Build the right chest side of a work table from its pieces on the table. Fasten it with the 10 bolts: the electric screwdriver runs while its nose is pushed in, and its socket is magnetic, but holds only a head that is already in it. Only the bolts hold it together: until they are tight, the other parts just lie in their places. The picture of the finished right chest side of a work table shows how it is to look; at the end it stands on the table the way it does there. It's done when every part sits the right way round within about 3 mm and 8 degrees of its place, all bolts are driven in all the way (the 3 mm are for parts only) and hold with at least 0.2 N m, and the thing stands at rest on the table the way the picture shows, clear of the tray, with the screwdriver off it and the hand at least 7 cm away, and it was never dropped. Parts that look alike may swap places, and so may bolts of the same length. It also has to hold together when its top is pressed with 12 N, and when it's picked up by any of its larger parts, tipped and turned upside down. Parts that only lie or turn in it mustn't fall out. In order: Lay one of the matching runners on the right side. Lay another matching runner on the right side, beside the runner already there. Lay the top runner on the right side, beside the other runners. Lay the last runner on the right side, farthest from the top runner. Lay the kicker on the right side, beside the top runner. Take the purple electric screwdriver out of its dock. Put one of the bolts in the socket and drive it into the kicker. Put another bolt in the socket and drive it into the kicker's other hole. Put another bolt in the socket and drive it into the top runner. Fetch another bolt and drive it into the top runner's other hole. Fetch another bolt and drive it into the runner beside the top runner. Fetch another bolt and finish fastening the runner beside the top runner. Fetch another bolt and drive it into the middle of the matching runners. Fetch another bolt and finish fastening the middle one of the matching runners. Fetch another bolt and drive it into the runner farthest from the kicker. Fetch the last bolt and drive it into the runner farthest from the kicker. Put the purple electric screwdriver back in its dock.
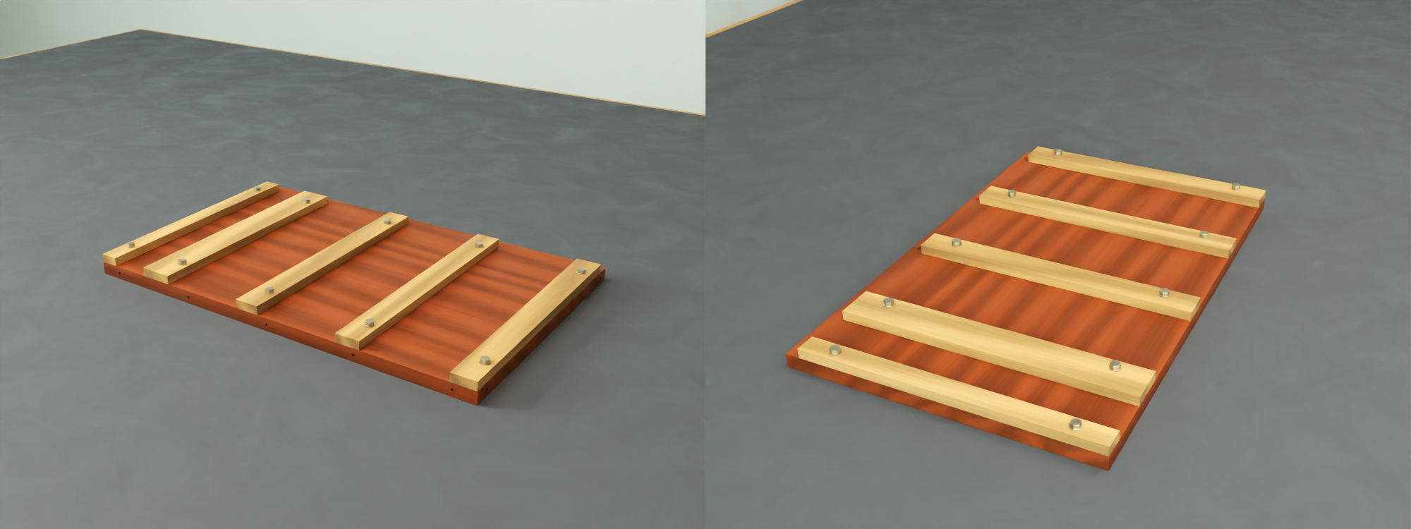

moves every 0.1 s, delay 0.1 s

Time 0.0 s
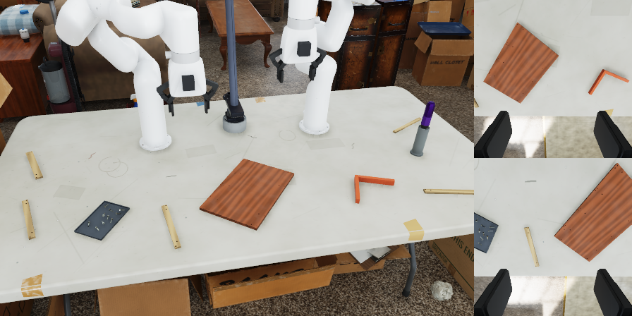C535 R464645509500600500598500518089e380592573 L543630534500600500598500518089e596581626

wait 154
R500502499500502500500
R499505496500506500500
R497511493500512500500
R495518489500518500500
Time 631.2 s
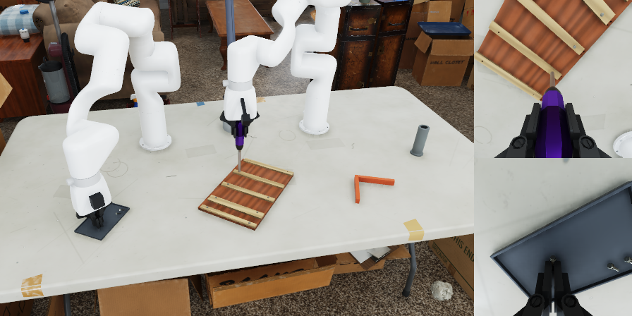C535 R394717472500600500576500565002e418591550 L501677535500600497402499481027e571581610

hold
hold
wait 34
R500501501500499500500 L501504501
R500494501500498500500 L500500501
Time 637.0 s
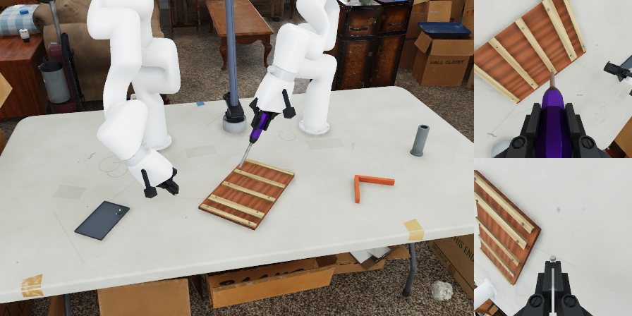C535 R451703495557581511419558493002e418583568 L516659517464593490420464452027e576580619

R531497514476469485500 L497504494500498501500
R532499514474470485500 L497504497
R531500513474472485500 L498503500500500500500
R533500514473472484500
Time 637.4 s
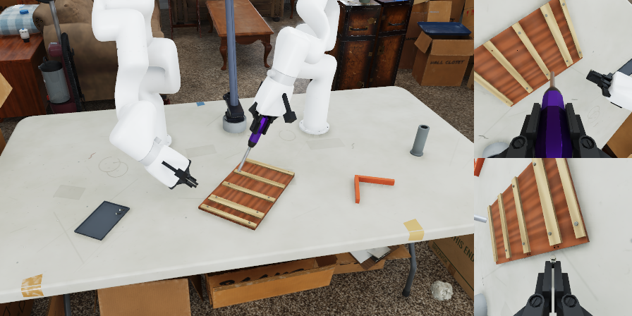C535 R467702502570571512454557432002e419583567 L515661513464593490422464449027e575580615

R533500513472473484500 L500500500
R534500512470474484500
R532502510472477485500
R530505510475481487500
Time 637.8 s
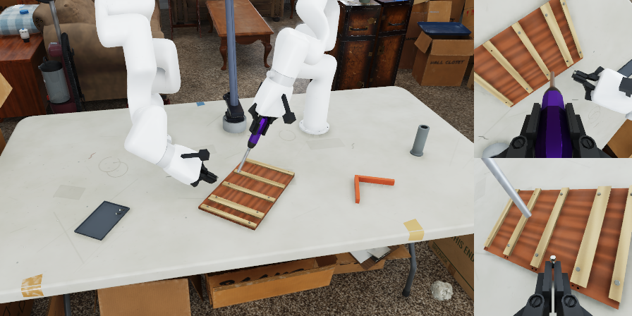C535 R480702506579560514493531405002e420584565 L515661513464593490422464449027e575580615

R526505507480486490500
R517506505488493494500
R513506504495497497500
R508506503498499499500
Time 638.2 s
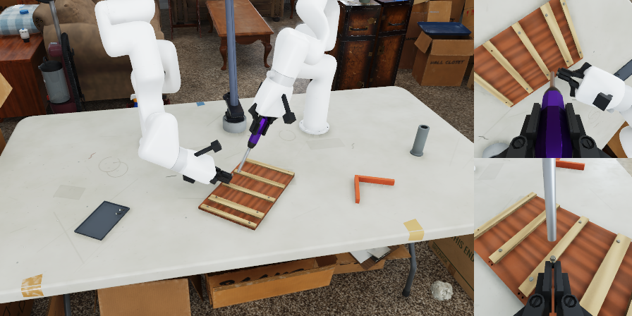C535 R491705510584552515517501402002e421587558 L515661513464593490422464449027e575580615

R505503501
R502502501500500500500
hold
hold
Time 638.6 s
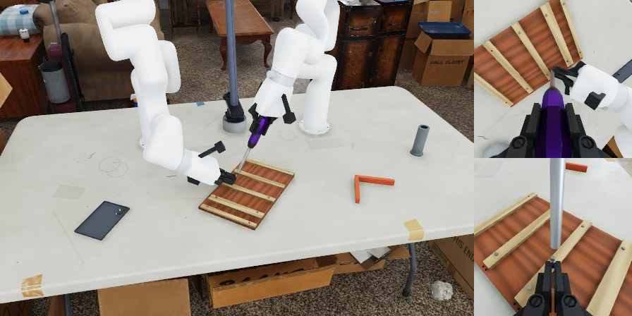C535 R494706510584552516518500402002e421588557 L515661513464593490422464449027e575580615

hold
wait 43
L499501500
L499503500
L499504501
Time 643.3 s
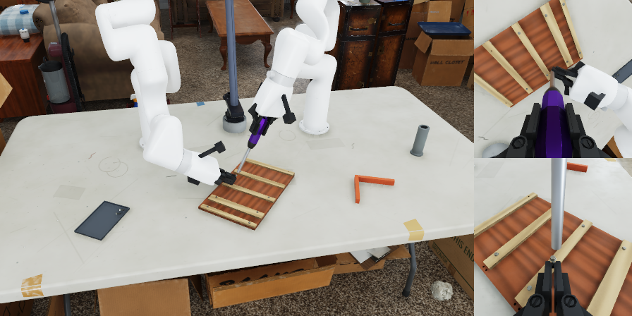C535 R493706510584552515518500402002e421588557 L514662513464593490422464449027e575580615

L499503501
R500499500 L498503501
hold
L499502501
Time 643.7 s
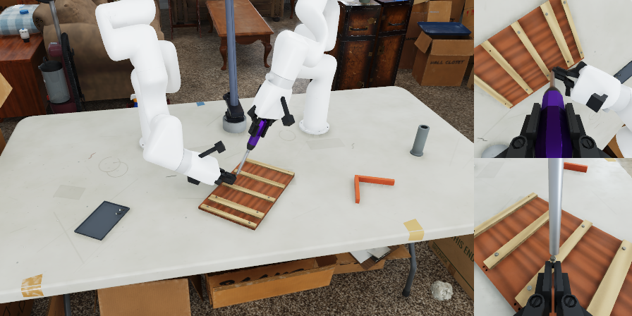C535 R493706510584552515518500402002e421588557 L514663514464593490422464449027e575580614

L499502500
hold
L500501500
L500501500
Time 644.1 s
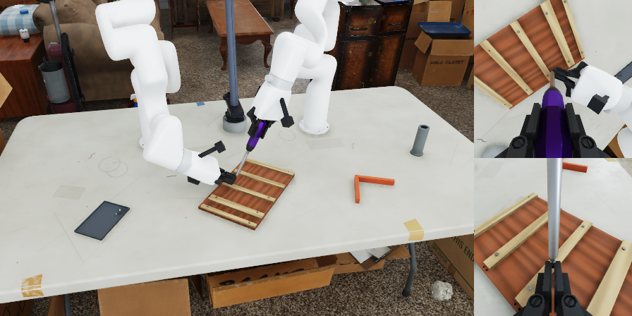C535 R493706510584552515518500402002e421587557 L513664514464593490422464449027e575580614

hold
L499501500
hold
L500499500
R500499500
hold
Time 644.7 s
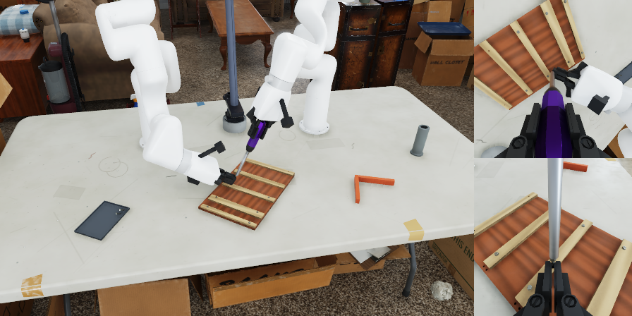C535 R493706510584552515518500402002e421587557 L513665514464593490422464449027e575580614

hold
hold
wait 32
L500500500499503500500
L499500500496510499500
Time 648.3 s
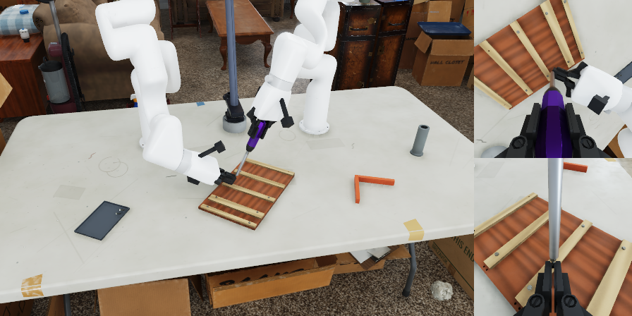C535 R493706510584552515518500402002e421587557 L513665514464593490422464450027e575580614

L498500500494516498500
L498500500493518498500
L499500500493518499500
L499501500493518499500
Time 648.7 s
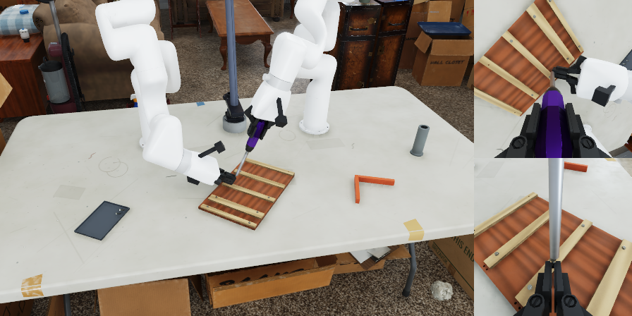C535 R493706510584552515518500402002e421587557 L513665513464593490412462472027e575580613

L499500500493518499500
L499500500493518499500
L500501500493518499500
L500501500493518499500
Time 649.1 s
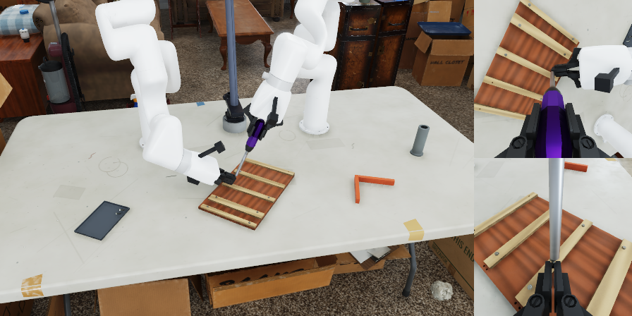C535 R493706510584552515518500402002e421587557 L513665513463592490407463501027e575580613

L500501501495514499500
L500500501498507499500
L499500500
L499500500500500500500
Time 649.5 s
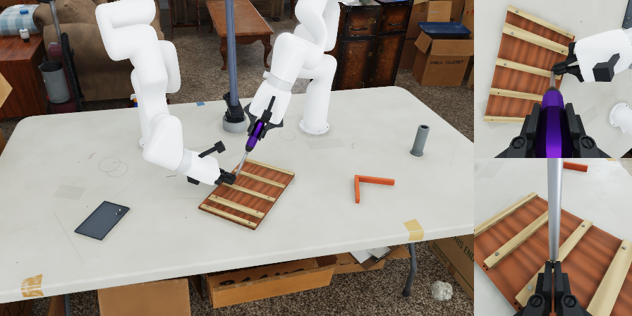C535 R493706510584552515518500402002e421587557 L513665514462592491408465519027e575580613

hold
hold
hold
hold
